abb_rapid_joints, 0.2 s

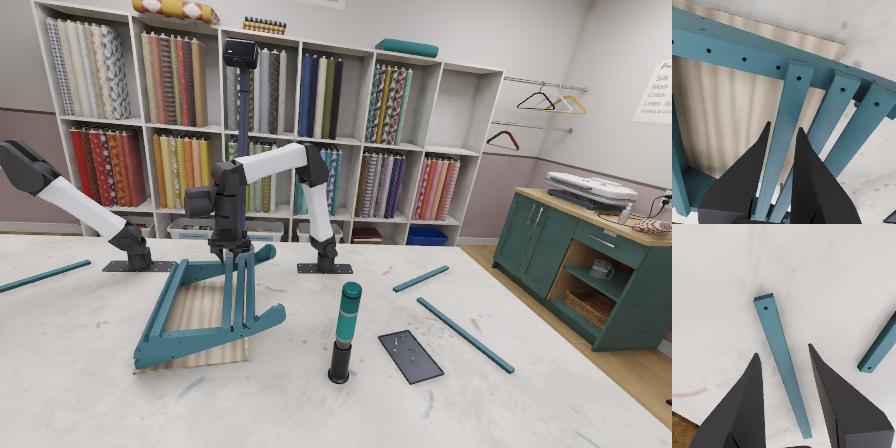R joints -75 43 58 77 82 -60, 159 -726 58, 15 1 -99, 25 97 5, 44. L joints 61 15 88 73 98 68, 210 -4 111, 15 2 -99, -13 99 0, 25. Camera 990 135 556, -91 18 -37, 15 98 11
T_ROB_R: MoveAbsJ [-75.3,43.3,58.3,77.0,81.6,-60.2], vmax, fine, tool0;
T_ROB_R: g_MoveTo 43.9;
T_ROB_L: MoveAbsJ [61.0,15.2,88.4,73.4,98.0,68.2], vmax, fine, tool0;
T_ROB_L: g_MoveTo 24.8;

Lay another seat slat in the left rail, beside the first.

T_ROB_L: MoveAbsJ [61.0,12.5,88.4,73.4,98.0,68.2], vmax, fine, tool0;
